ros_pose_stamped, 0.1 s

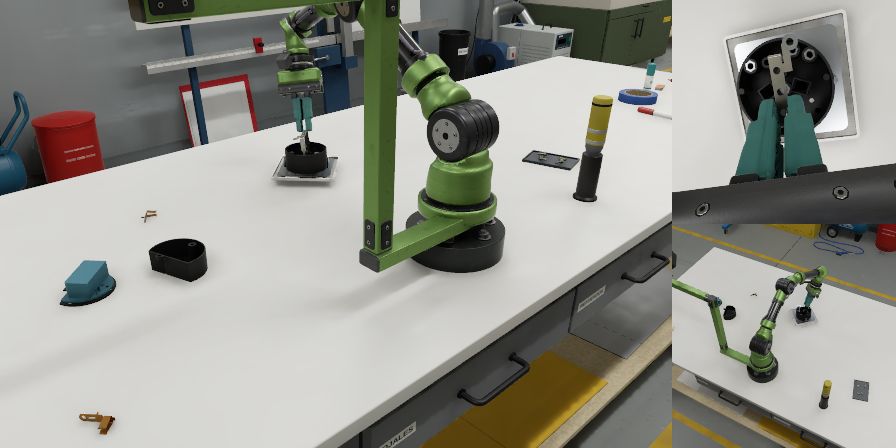R 470 -38 870, -32 18 -93, 71 69 -11, 9. Camera -573 751 1269, 69 -58 -44, -65 -76 -2
pose: {position: {x: 0.4701, y: -0.0381, z: 0.8699}, orientation: {x: -0.392, y: -0.901, z: -0.020, w: 0.186}}
gripper: {position: 0.0091}

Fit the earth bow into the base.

pose: {position: {x: 0.4726, y: -0.0369, z: 0.8648}, orientation: {x: -0.395, y: -0.897, z: 0.003, w: 0.198}}
gripper: {position: 0.0002}
